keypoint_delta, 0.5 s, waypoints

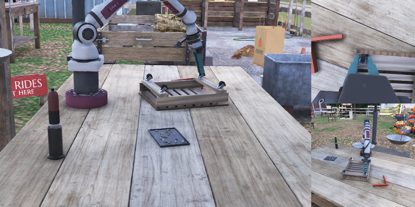R 216 374 1828, 28 96 6, 29 -2 -96, 22. Camera 475, 1 28 96, 100 -2 0

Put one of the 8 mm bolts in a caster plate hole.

R497491499502500495499500504
